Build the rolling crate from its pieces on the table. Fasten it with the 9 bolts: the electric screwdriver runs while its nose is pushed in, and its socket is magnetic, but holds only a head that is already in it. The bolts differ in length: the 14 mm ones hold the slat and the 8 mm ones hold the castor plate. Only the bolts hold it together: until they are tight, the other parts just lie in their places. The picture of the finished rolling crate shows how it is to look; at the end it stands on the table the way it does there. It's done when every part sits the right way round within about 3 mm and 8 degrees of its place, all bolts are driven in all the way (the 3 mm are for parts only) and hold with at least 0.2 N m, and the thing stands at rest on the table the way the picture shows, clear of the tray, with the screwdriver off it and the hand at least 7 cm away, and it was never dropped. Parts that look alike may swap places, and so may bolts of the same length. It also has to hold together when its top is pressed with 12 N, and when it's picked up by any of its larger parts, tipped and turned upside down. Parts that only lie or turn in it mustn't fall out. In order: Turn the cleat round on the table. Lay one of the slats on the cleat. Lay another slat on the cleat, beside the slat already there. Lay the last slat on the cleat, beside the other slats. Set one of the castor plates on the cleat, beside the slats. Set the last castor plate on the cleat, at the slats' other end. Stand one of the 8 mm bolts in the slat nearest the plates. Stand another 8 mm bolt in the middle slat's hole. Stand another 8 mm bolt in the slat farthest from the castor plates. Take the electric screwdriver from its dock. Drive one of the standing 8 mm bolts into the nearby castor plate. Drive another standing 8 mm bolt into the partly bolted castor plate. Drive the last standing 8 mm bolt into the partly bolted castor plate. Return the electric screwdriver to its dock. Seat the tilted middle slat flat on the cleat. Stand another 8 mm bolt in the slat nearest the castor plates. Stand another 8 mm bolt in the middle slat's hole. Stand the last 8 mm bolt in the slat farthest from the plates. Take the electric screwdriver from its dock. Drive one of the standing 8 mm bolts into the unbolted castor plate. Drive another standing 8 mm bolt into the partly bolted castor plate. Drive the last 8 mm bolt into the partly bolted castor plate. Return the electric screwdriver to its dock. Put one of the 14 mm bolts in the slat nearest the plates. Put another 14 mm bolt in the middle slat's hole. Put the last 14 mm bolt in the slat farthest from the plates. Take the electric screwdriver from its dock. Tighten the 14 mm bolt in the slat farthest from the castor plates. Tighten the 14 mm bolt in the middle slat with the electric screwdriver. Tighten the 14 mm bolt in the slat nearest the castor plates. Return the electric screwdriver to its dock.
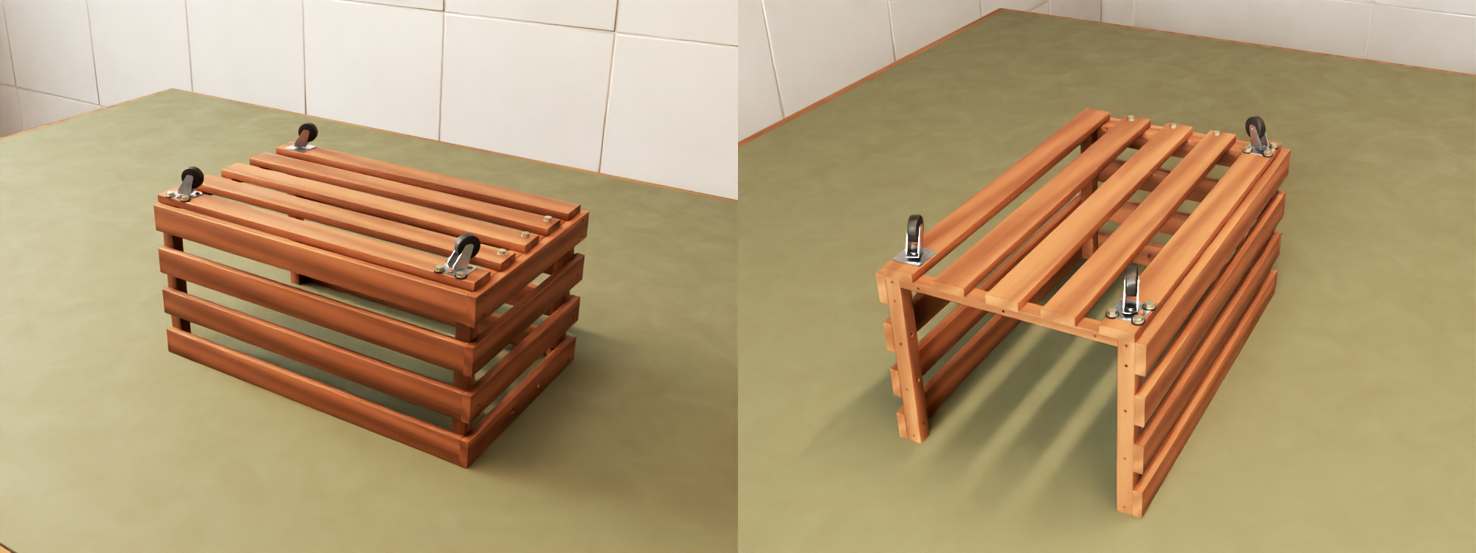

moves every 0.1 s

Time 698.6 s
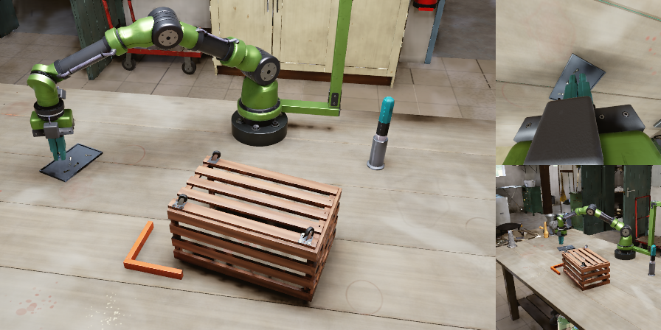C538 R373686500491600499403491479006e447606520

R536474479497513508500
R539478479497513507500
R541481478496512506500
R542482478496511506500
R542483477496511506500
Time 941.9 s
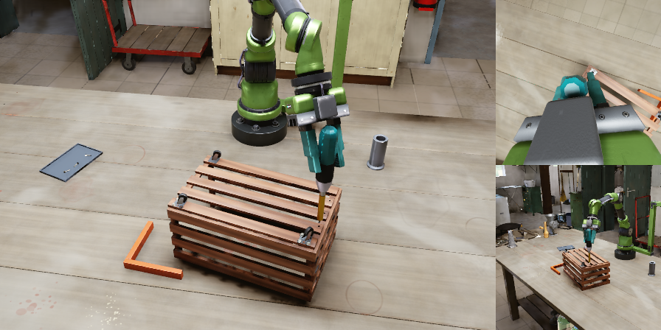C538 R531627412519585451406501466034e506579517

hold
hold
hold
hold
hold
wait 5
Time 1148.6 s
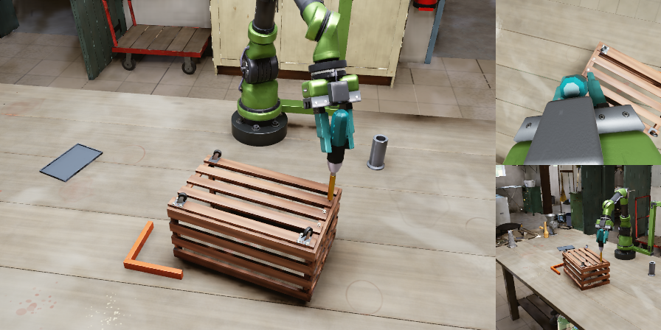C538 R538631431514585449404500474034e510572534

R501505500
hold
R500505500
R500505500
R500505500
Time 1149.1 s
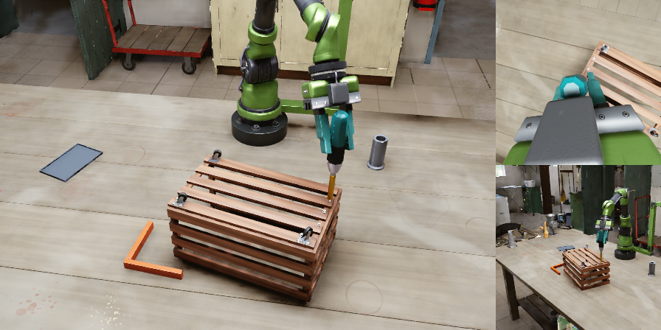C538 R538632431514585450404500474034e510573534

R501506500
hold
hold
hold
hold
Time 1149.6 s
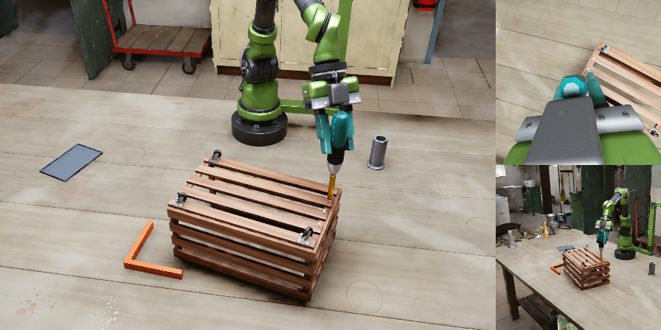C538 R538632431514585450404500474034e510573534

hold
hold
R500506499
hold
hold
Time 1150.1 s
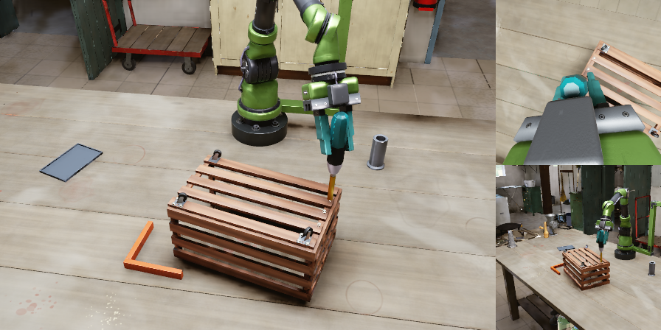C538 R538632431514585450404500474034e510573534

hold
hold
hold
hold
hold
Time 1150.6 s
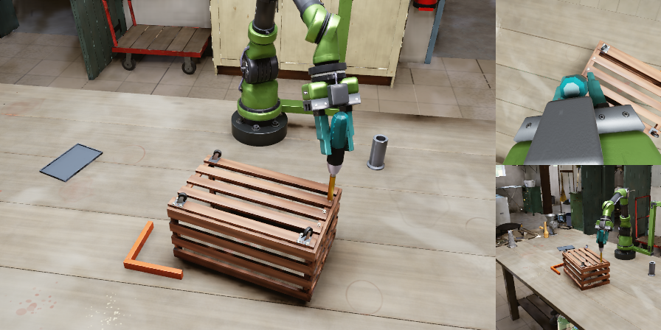C538 R538632431514585450404500474034e510573534

hold
hold
hold
hold
hold
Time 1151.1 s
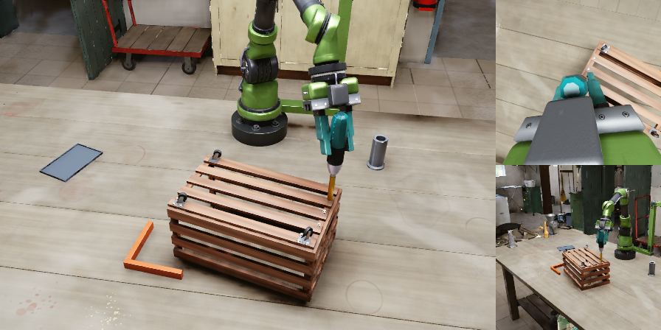C538 R538632431514585450404500474034e510573534

R501505500
hold
hold
hold
R500505500
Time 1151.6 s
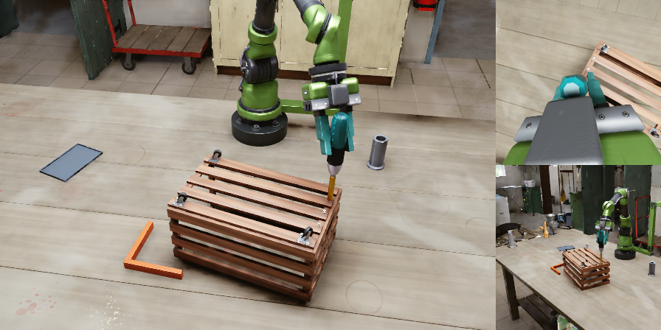C538 R538633431514585450404500474034e510573534

hold
hold
hold
hold
hold
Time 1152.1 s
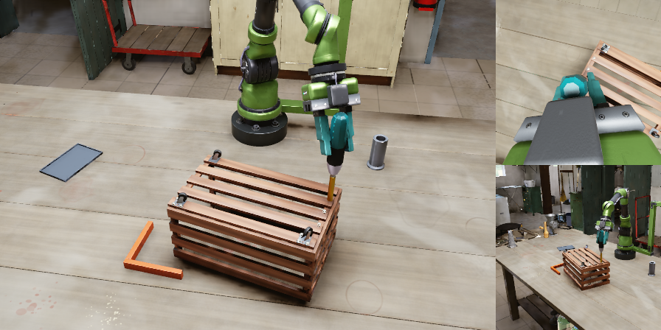C538 R538633431514585450404500474034e510573534

R501505500
hold
hold
hold
hold
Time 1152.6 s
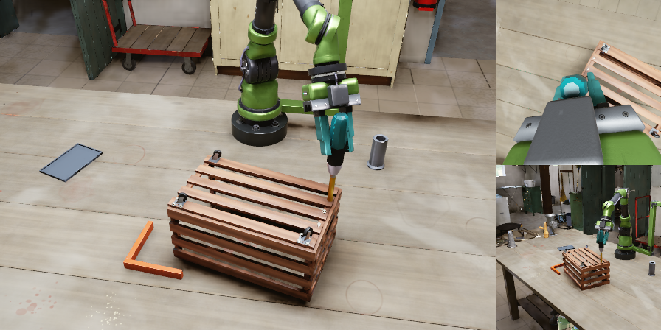C538 R538633431514585450404500474034e510573534

hold
hold
hold
hold
R500505500
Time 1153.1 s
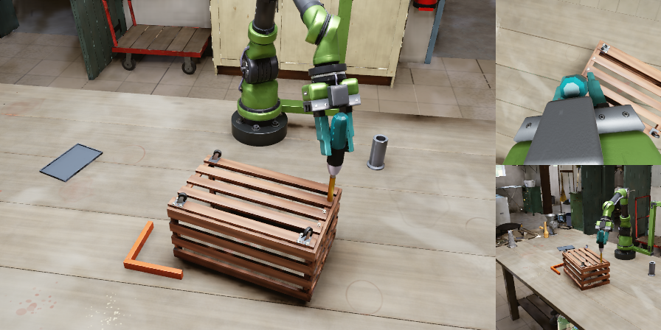C538 R538633431514585450404500474034e510573534

hold
hold
hold
hold
hold
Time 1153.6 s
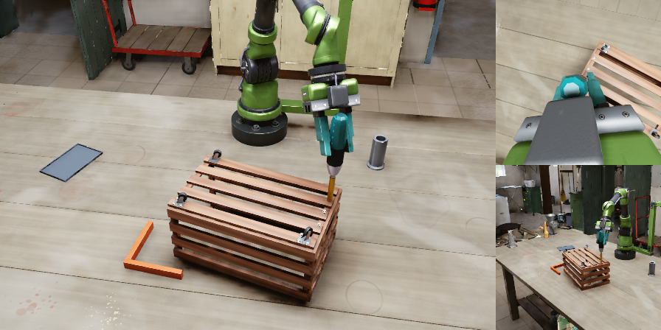C538 R538633431514585450404500474034e510573534

hold
hold
R501504500
Re494501496
hold
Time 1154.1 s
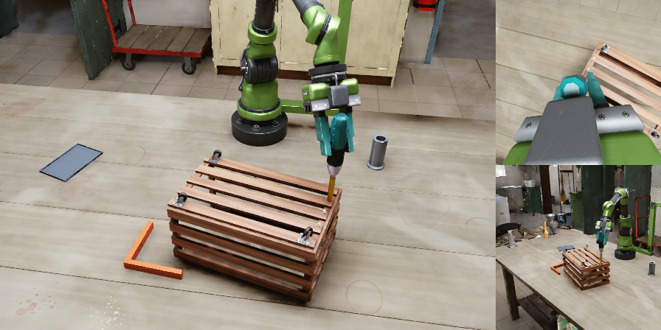C538 R538633431513585450404500474034e509573533

hold
hold
hold
hold
hold
R501501500
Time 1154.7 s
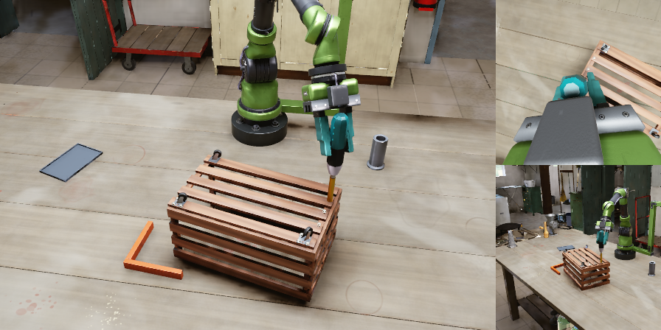C538 R538633431514585450404500474034e508573533

R501498500
R501498500
R500497500501500499500
R496497497503500495500
R491498494506501490500
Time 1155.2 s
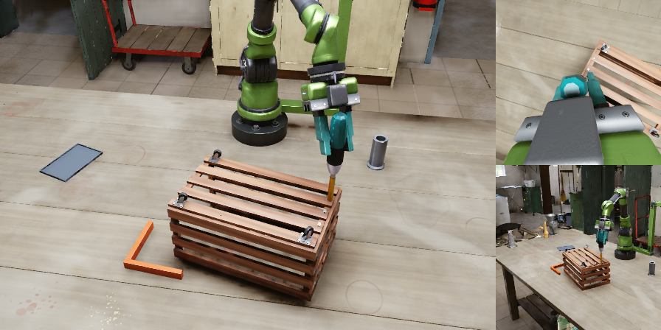C538 R538632430516586452404504474034e508573532

R488499491508501488500
R488500491508500488500
R487502490508500487500
R487502490508501487500
R489502491506501490500
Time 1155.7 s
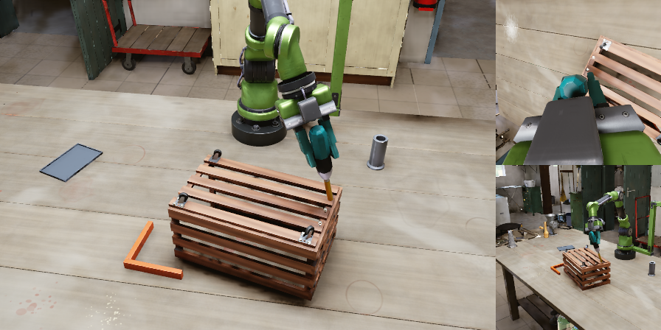C538 R531634425537587468408531478034e503577521

R492500494504500493500
R495498497503500496500
R498495499
R500492500
R500493501
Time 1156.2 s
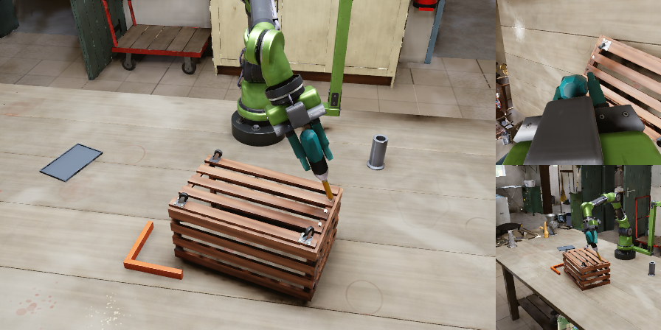C538 R529633423543586472410538479034e501579517

hold
hold
hold
hold
R500499500
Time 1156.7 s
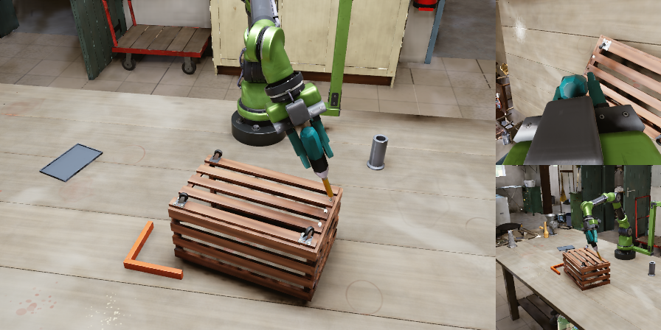C538 R529632423543586472410538479034e501579517

hold
hold
hold
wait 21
R499498500
R499495499
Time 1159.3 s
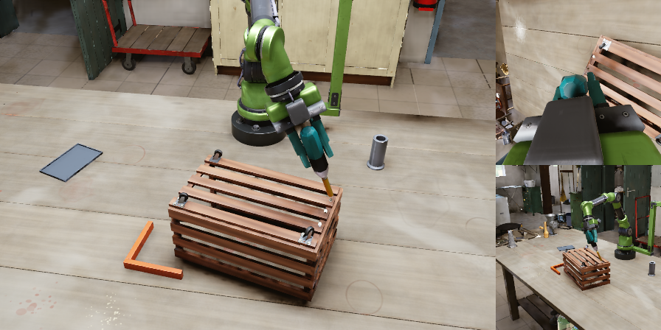C538 R528631423543586472410538479034e501579517

R498492499
R500491499498499502500
R502490499495498504500
R505491498494498507500
R507493498493497509500
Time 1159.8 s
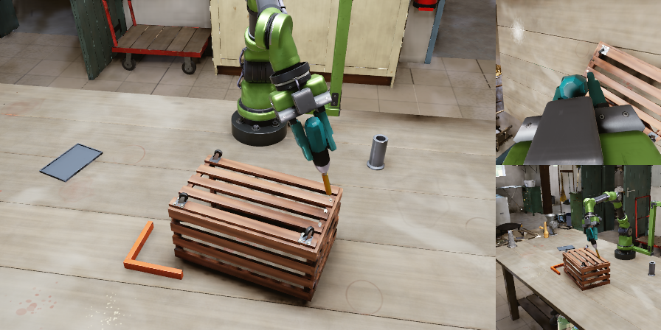C538 R530627422536587467408529474034e502578519

R510493498491496510500
R510495498491496511500
R509497498492496511500
R507499498493497509500
R505502499494498507500
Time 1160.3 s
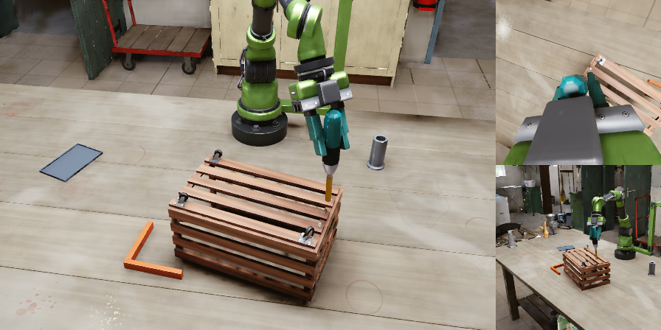C538 R535625421523586455407506465034e506576523

R503504500496498505500
R501505500498499503500
R500506500
hold
hold
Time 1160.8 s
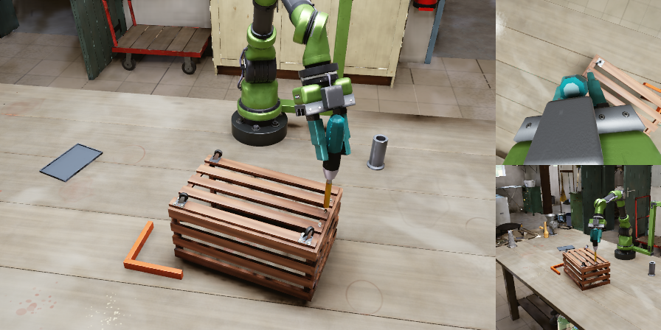C538 R535628421520586453407501463034e507576524

hold
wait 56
R500501500
R500503501
R500503501
R500502500
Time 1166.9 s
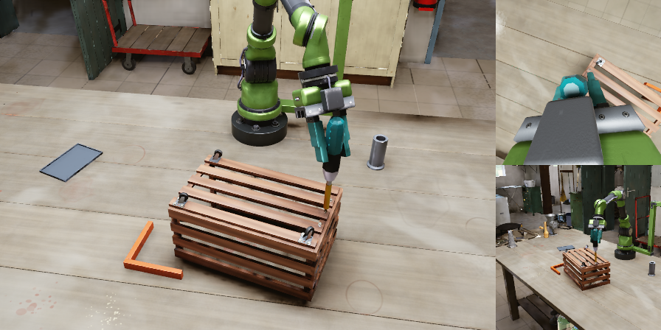C538 R535629421520586453407501463034e507576525

R500503500
R500503500
R500502500
R500502500
hold
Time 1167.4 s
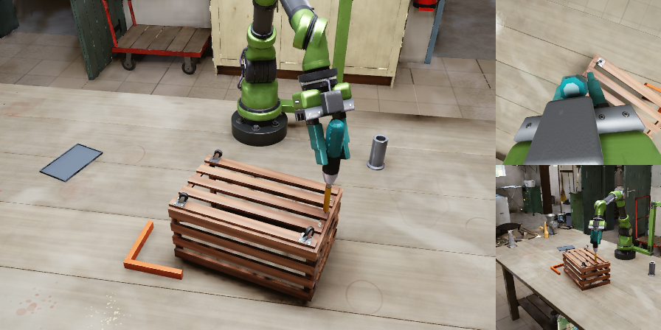C538 R535630421520586452407501463034e507576524

hold
hold
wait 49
R500500500
R500499500
R500498501
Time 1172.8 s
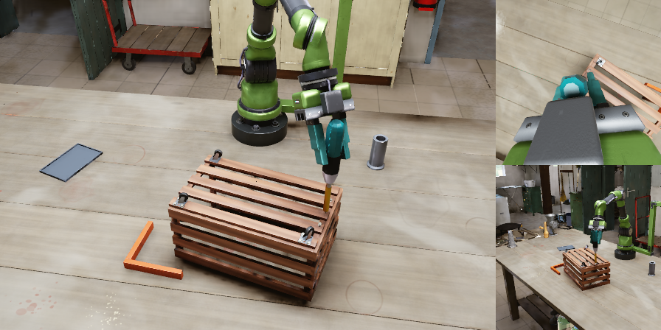C538 R535630421520586452407501463034e507576524

hold
hold
R500500500
R500501500
R500502501
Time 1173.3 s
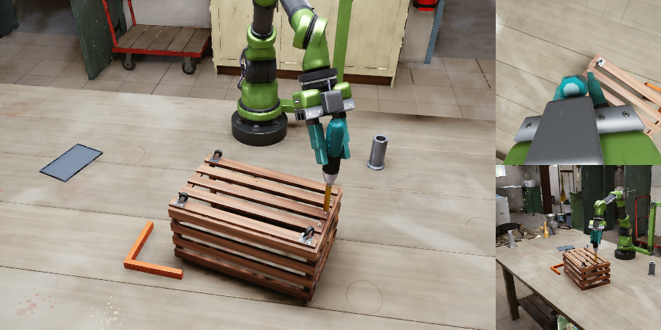C538 R535630421520586452407501463034e507576525

hold
hold
hold
hold
hold
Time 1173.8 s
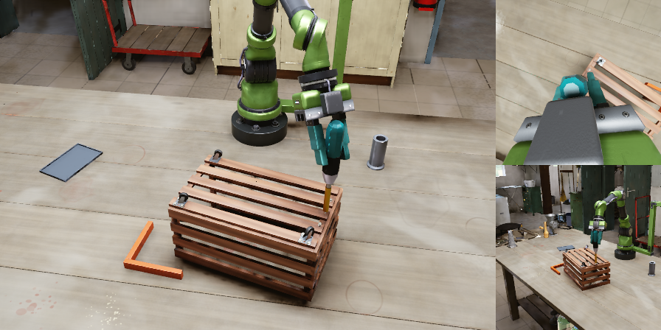C538 R535631422520586452407501463034e507575525

hold
hold
hold
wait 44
R500500500
R500501500
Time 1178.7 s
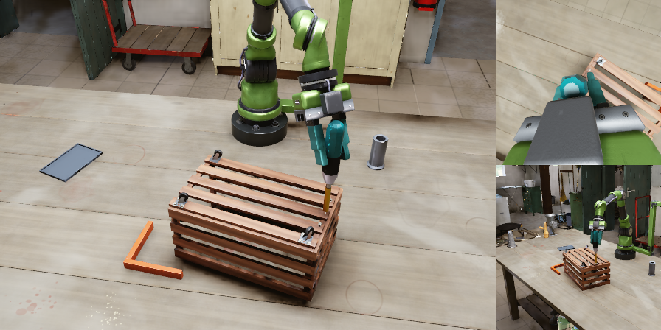C538 R535631422520586452407501463034e507575525

R500503500
R500504500
R500504500
R500504500
R500505500
hold
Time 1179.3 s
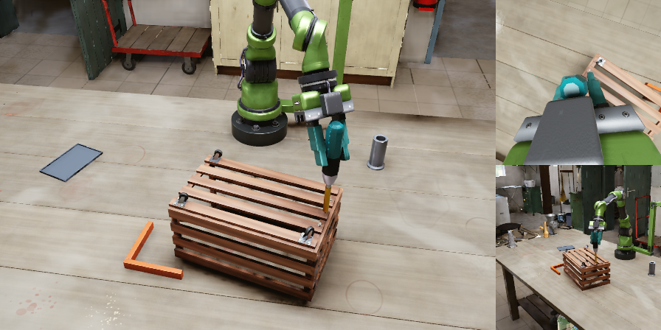C538 R535632422520586452407501463034e507575525

R500505500
hold
R500505500
R500506500
hold
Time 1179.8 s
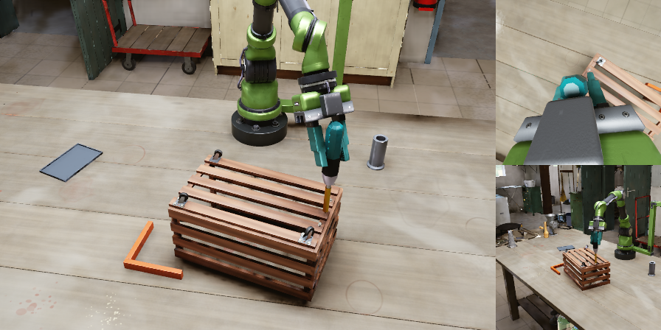C538 R535632422520586452407501463034e507575525

hold
hold
R500506500
hold
R500506500501500500500
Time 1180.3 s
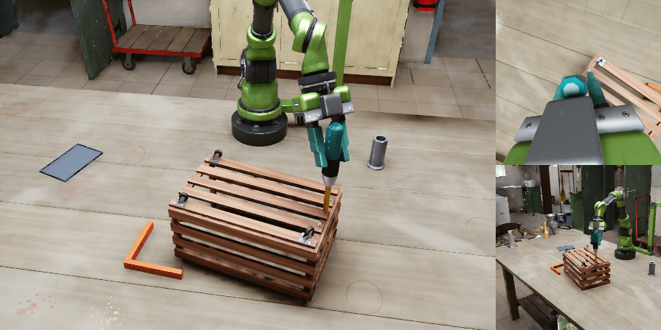C538 R535632422520586452407501463034e507575525

hold
hold
hold
hold
R500506501
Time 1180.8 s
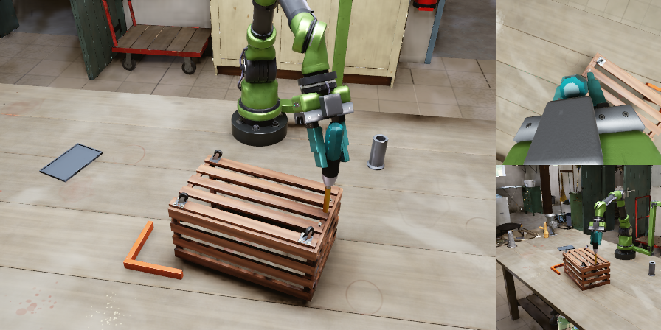C538 R535632422520586452407501463034e507576525

hold
R500506500
hold
hold
hold
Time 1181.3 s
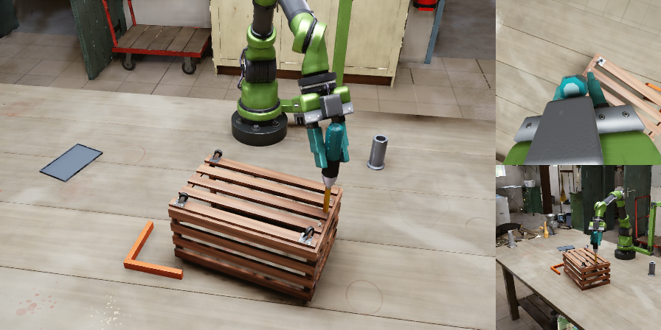C538 R535632422520586452407501463034e507576525

hold
hold
hold
hold
hold
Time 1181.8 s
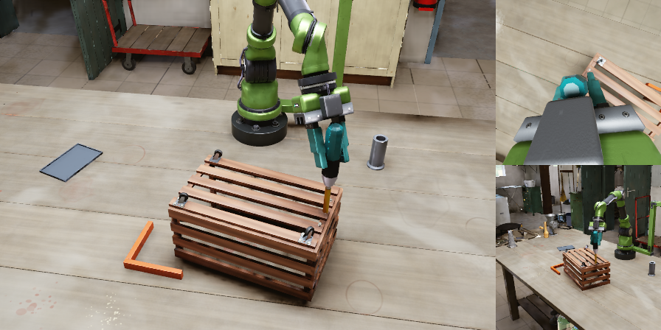C538 R535633422520586452407501463034e507576525

hold
hold
hold
hold
R500506501
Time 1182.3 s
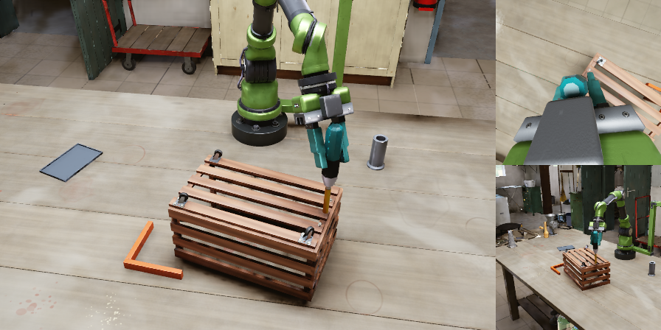C538 R535633422520586452407501463034e507576525

hold
R500505500
hold
hold
hold
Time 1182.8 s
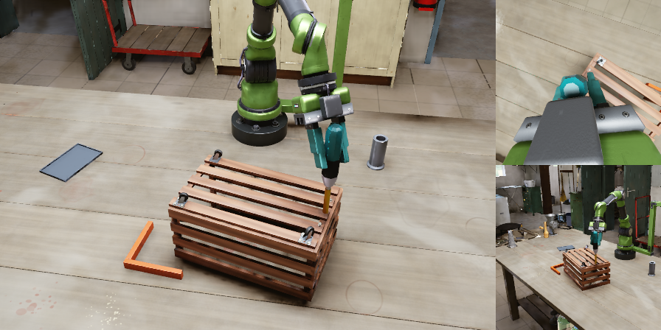C538 R535633422520586452407501463034e507576525

hold
hold
hold
hold
hold
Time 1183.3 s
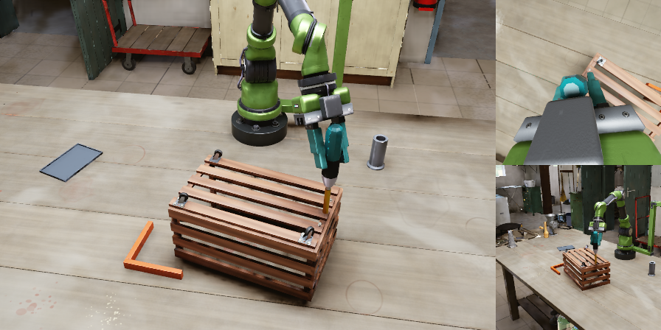C538 R535633422520586452407501463034e507576524

hold
R500505501
hold
R500505500
hold
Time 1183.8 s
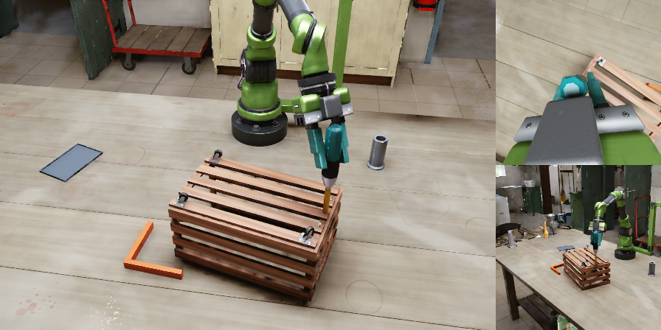C538 R535633422520586452407501463034e507576525

hold
hold
hold
R500505501
hold
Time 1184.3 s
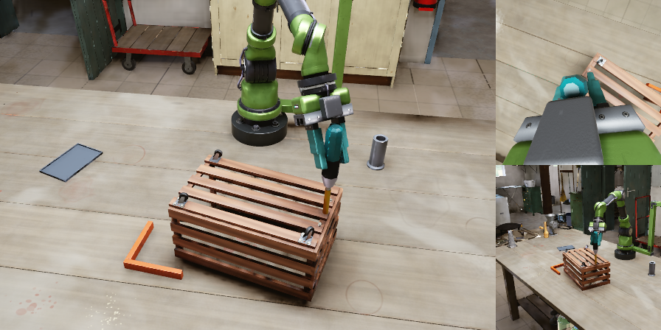C538 R535633422520586452407501463034e507576525

hold
R500505500
hold
hold
hold
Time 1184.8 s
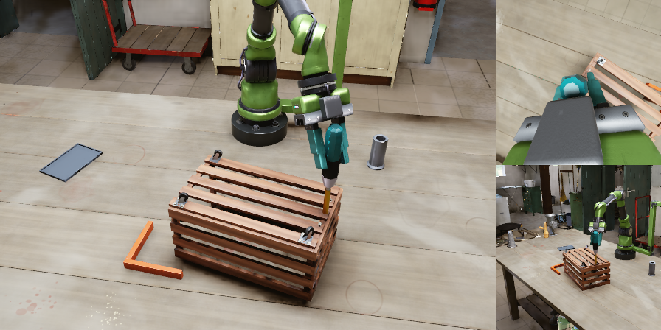C538 R535633422520586452407501463034e507576524

hold
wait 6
R500502501
R500500501
R500499501
R500498501501500499500
